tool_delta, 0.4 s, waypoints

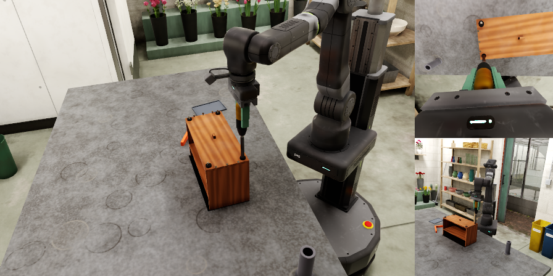R 57 543 826, -1 100 -1, -25 0 97, 33. Base. Camera 867, -5 59 81, 100 8 0

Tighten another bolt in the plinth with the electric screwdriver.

R500501496500500500467 B500500500
